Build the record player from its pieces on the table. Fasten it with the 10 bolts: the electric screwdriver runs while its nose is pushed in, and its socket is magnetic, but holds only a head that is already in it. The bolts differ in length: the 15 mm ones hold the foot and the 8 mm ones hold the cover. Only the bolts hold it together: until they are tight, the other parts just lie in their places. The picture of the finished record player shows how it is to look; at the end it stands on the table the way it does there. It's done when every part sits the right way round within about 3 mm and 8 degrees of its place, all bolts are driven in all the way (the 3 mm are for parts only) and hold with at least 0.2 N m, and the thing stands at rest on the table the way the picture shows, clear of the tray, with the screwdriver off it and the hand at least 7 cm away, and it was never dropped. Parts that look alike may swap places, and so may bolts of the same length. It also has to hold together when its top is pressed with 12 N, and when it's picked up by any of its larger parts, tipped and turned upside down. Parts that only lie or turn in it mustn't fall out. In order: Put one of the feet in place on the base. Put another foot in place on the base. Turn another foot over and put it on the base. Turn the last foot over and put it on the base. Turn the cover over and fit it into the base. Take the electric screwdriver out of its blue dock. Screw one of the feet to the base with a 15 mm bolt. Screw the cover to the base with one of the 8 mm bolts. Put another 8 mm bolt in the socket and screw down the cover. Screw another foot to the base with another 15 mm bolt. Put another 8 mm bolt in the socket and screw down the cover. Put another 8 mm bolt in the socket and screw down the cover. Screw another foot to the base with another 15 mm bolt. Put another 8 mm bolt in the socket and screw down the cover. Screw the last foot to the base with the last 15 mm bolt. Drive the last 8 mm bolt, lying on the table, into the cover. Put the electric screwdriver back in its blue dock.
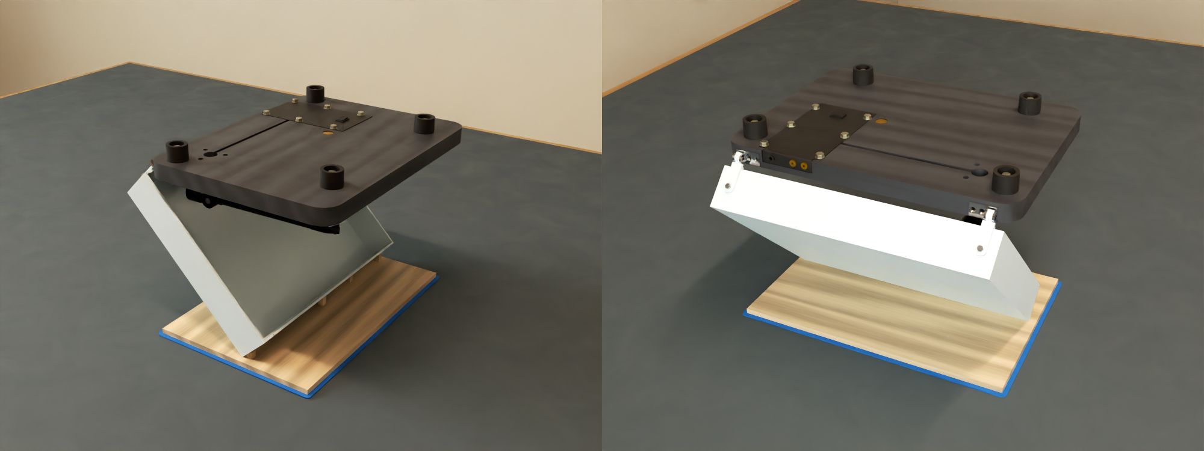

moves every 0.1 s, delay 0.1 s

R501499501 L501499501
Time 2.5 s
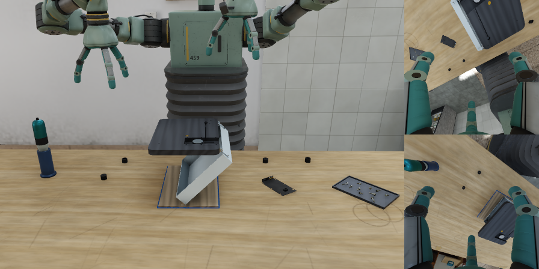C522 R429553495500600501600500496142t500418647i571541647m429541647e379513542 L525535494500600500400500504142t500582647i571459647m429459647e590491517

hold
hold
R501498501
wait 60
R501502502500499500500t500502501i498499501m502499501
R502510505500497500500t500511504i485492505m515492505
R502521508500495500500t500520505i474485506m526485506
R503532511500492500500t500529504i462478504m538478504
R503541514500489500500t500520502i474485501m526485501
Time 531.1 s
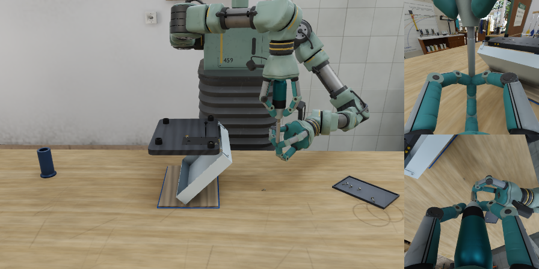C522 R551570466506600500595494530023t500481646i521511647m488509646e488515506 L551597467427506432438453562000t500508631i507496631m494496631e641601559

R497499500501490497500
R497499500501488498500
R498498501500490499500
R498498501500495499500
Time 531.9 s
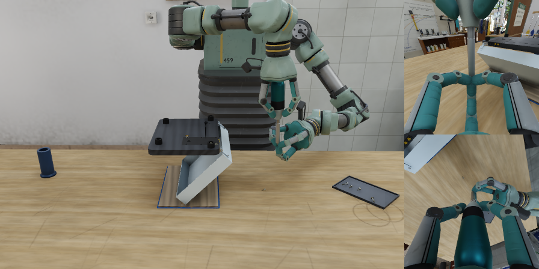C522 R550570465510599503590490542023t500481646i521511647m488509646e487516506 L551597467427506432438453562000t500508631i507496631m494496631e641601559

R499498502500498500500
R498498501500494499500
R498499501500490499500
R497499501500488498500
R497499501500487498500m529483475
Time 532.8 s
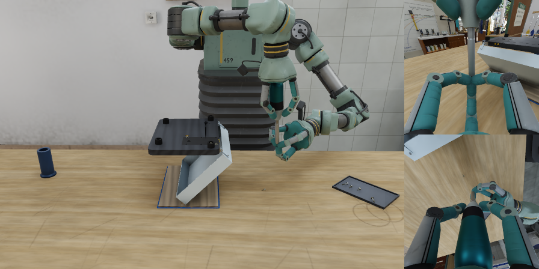C522 R550570465512599505577487563023t500481646i521511647m489509646e486516506 L551597467427506432438453562000t500508631i507496631m494496631e641602559

R499498502499483498500
R499497502499483498500
R498497502499483498500
R498497502499482498500 L499499501
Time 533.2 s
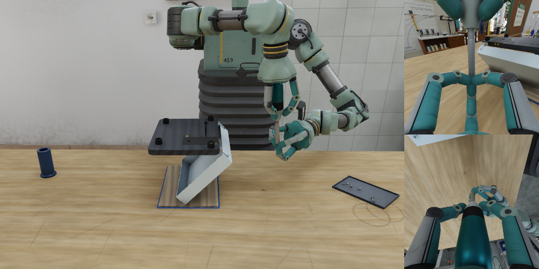C522 R550571465513599507562486578023t500481646i521511647m489509646e486516506 L551597467427506432438453562000t500508631i507496631m494496631e641601559

R499498502499483498500
R499498502499483498500
R499498502499483498500
R499497502499482498500
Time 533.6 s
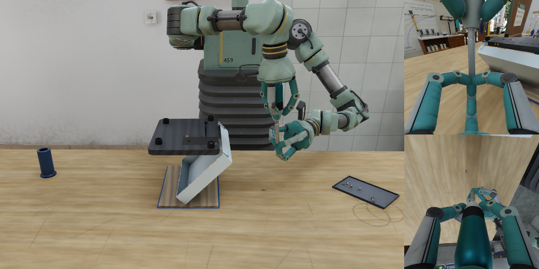C522 R550571465515599508544486589023t500481646i521511647m489509646e486516506 L551597467427506432438453562000t500508631i507496631m494496631e641601559

R499497501499483498500
R499497501499483498500
R498498501499483498500
R498498501499483498500
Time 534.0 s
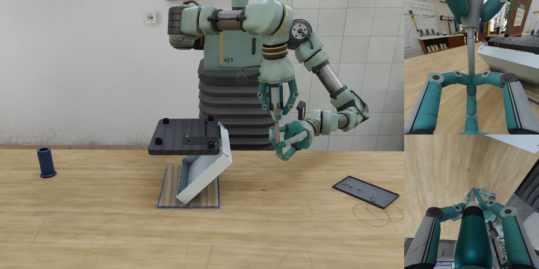C522 R550570465515598510524486596023t500481646i521511647m489509646e487516506 L551597467427506432438453562000t500508631i507496631m494496631e641601559

R498497501499483498500
R499497502499483498500
R499497502499483498500
R499498502499483498500
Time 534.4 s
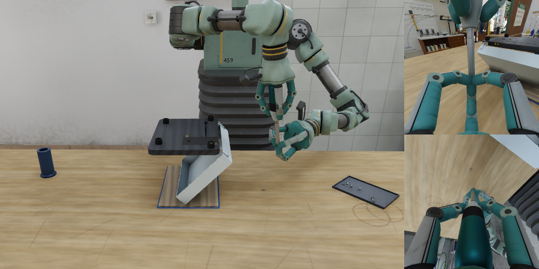C522 R550570465515598512503487599023t500481646i521511647m489509646e488516506 L551597467427506432438453562000t500508631i507496631m494496631e641601559

R499498502499483498500
R498498502499483498500
R498498502498483498500
R498498502498483498500
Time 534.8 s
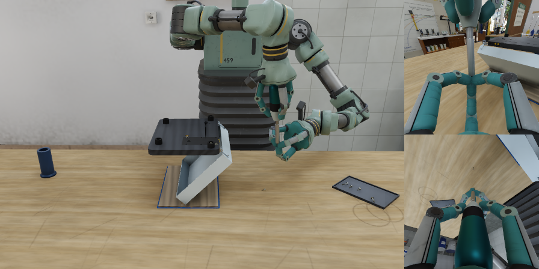C522 R550570465515598514483489598023t500481646i521511647m489509646e489516506 L551597467427506432438453562000t500508631i507496631m494496631e641601559

R499498502499483498500
R499498502499483498500
R499498502499483498500
R499498502499483498500
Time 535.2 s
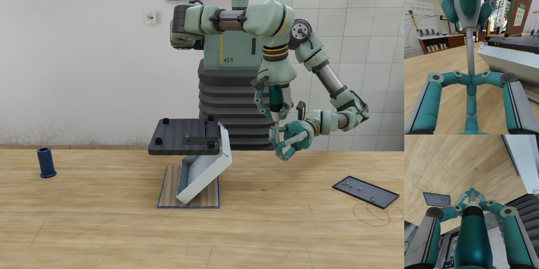C522 R550570465515598516463491592023t500481646i521511647m489509646e491515506 L551597467427506432438453562000t500508631i507496631m494496631e641601559

R499498502499483498500
R499499502499482498500
R499499502499482498500
R499499502499483498500
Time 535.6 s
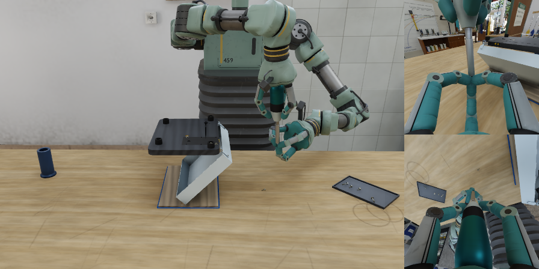C522 R550571465514598517444493583023t500481646i521511647m489509646e493515507 L551597467427506432438453562000t500508631i507496631m494496631e641601559

R499498502499483498500
R499498502499483498500
R499498502499483498500
R499499502499483497500
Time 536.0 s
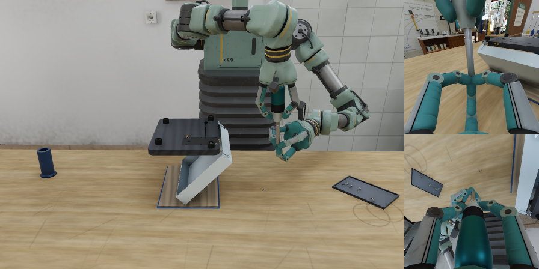C522 R550571465512597519426496567023t500481646i521511647m489509646e496515507 L551597467427506432438453562000t500508631i507496631m494496631e641601559

R498499502499483497500
R498499503498483497500m528482475
R499499503498483498500
R499498503499485498500
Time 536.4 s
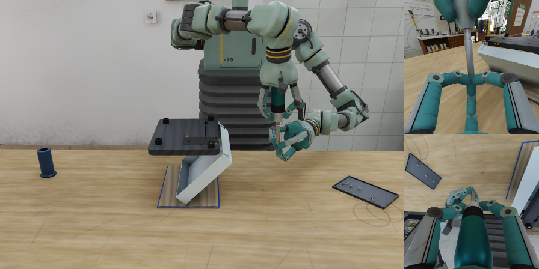C522 R550571465511597520415499553023t500481646i521511647m489509646e496515507 L551597467427506432438453562000t500508631i507496631m494496631e641601559

R499496502499490499500
R499494502
R499490502
R498487502
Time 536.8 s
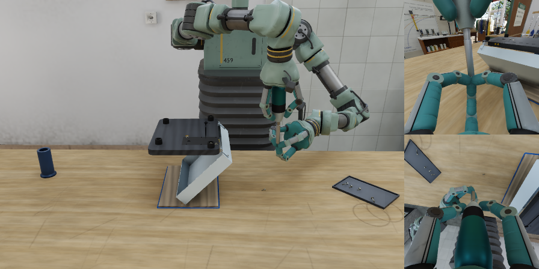C522 R550570465510597520410500543023t500481646i521511647m489509646e498514508 L551597467427505432438453562000t500508631i507496631m494496631e641601559

R498485503
R499487503 Lt500497499i496502498m503502498
Li496502497m504503497
R498502502 Lt500496498i495503496m505503497
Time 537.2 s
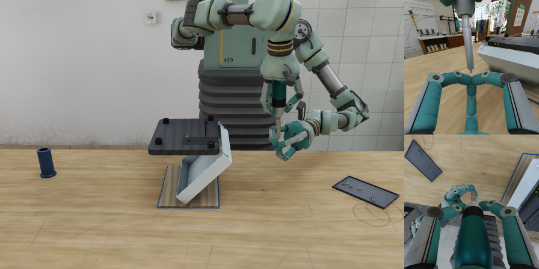C522 R550566466510597520410500543023t500481646i521511647m489509646e499512508 L551597467427506432438453562000t500508632i507496631m494496631e641601559

R498504502 Lt500496497i494504495m506503496
Li494503496
hold
Lt500496498
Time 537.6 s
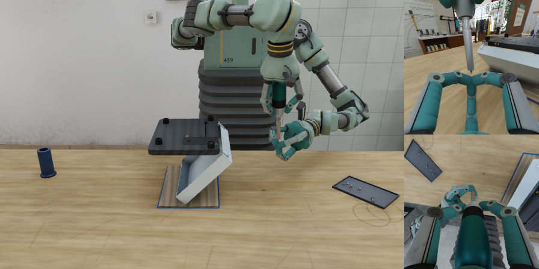C522 R550568465510597520410500543023t500481646i521511647m489509646e498513508 L551597467427506432438453562000t500507631i506497631m494497631e641601559

Lm506503497
hold
hold
Rt500526485 Li494503496m506504496
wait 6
